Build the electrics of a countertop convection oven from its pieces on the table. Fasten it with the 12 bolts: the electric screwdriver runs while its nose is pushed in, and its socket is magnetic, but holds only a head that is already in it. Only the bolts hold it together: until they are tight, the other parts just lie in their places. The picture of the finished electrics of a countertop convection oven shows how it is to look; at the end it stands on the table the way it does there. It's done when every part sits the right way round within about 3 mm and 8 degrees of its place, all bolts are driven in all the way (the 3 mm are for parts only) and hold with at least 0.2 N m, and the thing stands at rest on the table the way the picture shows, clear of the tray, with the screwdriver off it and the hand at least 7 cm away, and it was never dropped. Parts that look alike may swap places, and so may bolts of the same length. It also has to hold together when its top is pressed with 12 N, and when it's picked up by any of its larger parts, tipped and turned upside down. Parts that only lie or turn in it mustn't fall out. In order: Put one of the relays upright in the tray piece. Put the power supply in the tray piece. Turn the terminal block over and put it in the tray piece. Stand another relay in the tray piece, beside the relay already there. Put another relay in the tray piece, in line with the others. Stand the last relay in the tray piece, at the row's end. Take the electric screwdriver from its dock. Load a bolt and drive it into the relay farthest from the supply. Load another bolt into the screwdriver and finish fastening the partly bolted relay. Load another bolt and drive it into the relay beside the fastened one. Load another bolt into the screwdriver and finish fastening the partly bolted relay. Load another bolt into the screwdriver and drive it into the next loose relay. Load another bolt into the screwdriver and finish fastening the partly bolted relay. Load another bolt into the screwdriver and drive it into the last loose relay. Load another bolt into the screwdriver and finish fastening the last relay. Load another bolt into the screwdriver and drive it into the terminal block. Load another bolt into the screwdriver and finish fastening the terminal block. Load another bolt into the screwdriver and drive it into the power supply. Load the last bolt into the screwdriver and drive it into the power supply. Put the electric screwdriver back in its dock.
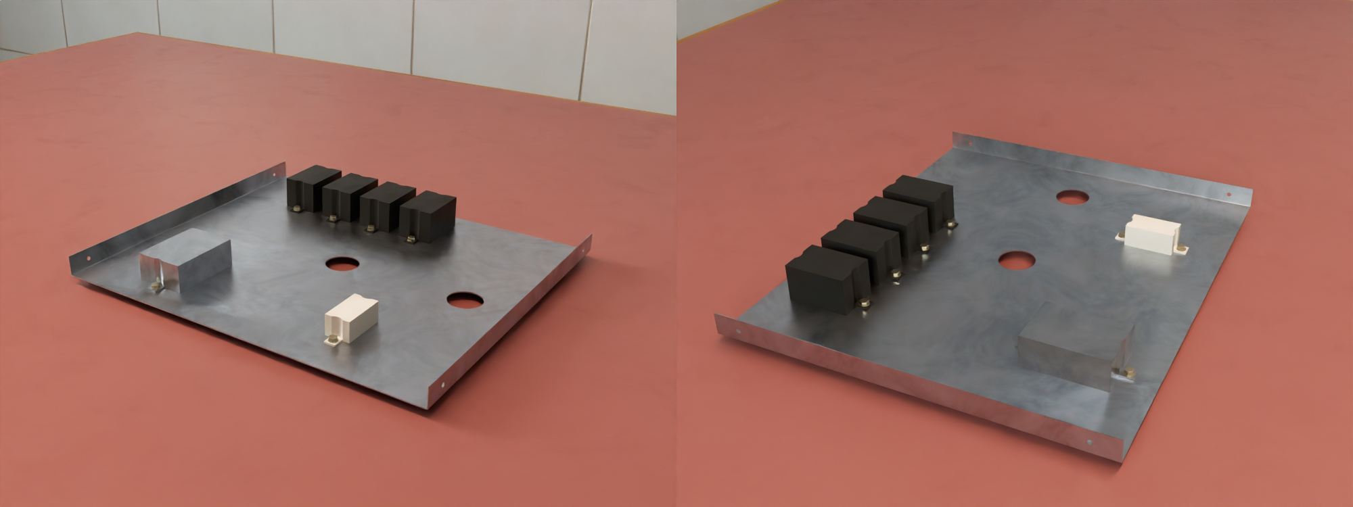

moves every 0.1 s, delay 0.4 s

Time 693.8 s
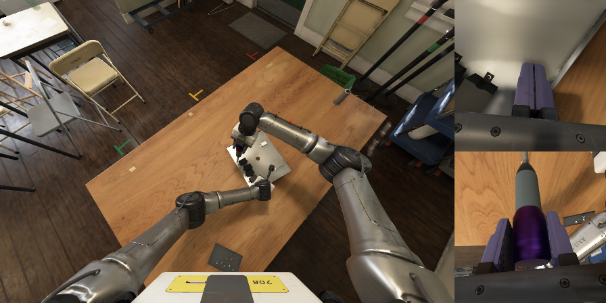C569 R515658313482593469586499449036e589613280 L554717289529586541581500442000e468645249 E500569

hold
hold
hold
hold
hold
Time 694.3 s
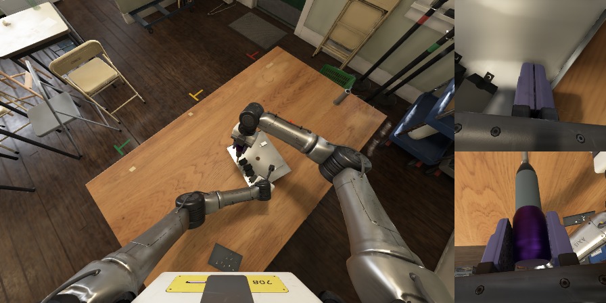C569 R515658313482593469586499449036e589613280 L554717289529586541581500442000e468645249 E500569

hold
hold
hold
hold
hold
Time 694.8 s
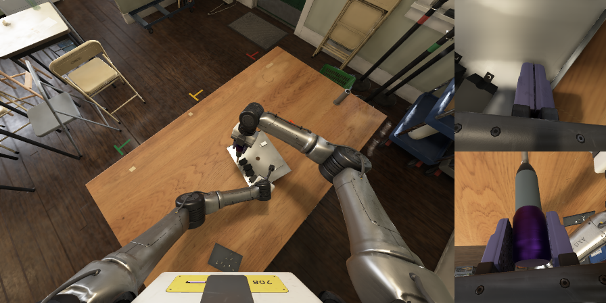C569 R515658313482593469586499449036e589613280 L554717289529586541581500442000e468645249 E500569

hold
hold
hold
hold
hold
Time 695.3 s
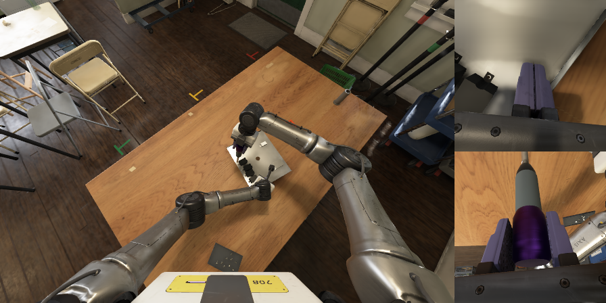C569 R515658313482593469586499449036e589613280 L554717289529586541581500442000e468645249 E500569

hold
hold
hold
hold
hold
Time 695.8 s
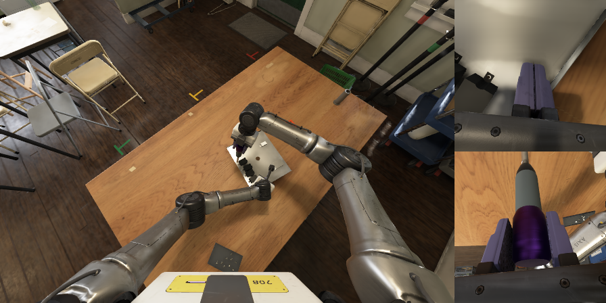C569 R515658313482593469586499449036e589613280 L554717289529586541581500442000e468645249 E500569

hold
hold
hold
hold
hold
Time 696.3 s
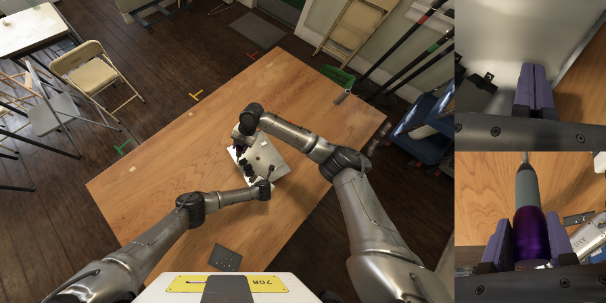C569 R515658313482593469586499449036e589613280 L554717289529586541581500442000e468645249 E500569

hold
hold
hold
hold
hold
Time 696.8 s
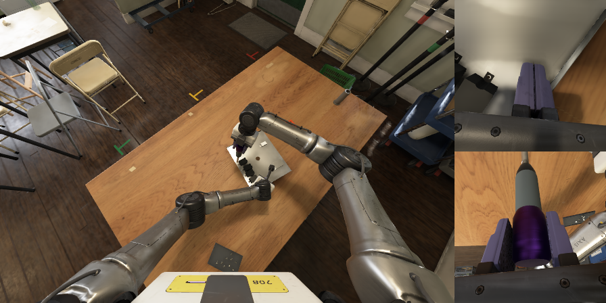C569 R515658313482593469586499449036e589613280 L554717289529586541581500442000e468645249 E500569

hold
hold
hold
hold
hold
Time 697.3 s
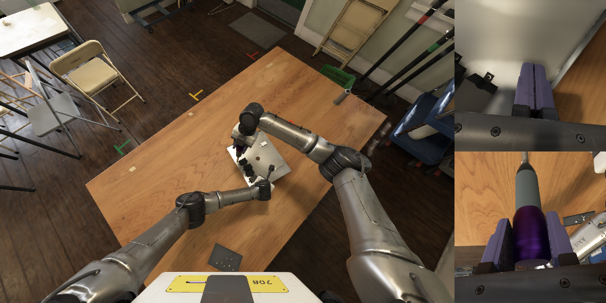C569 R515658313482593469586499449036e589613280 L554717289529586541581500442000e468645249 E500569

hold
hold
L499503500
R501499499 L499501500
R501497499 L500497501
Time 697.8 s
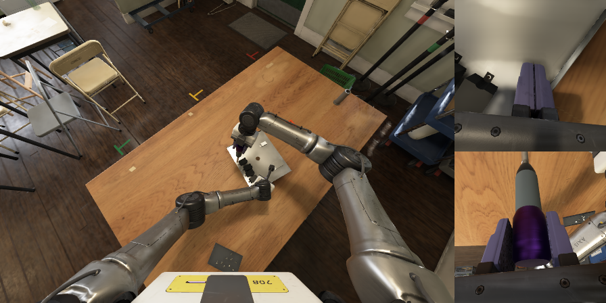C569 R515658313482593469586499449036e589613280 L554717289529586541581500442000e468645249 E500569

R500495499 L500491502
R499492500501500501500 L501484503
R500491500501499501500 L501481503
R500491498500498500500 L501480502
R499491495500496499500 L497482499
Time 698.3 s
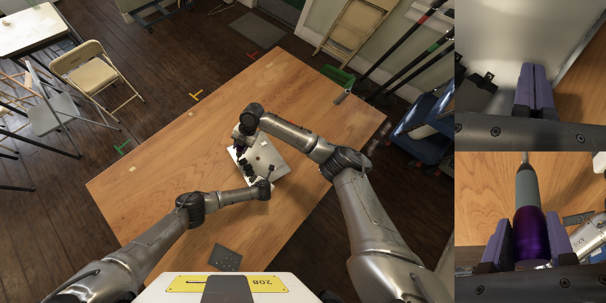C569 R515657313482593469586499449036e590613281 L554716289529587541581500442000e467645250 E500569

R497491493501494500500 L491485494501501500540
R496492491501491500500 L484490487501502499540e476504501
R496494489501490500500 L478493481501502499540
R494495486501488500500 L473495479501502499540
R494496484501486499500 L471496478501502499540
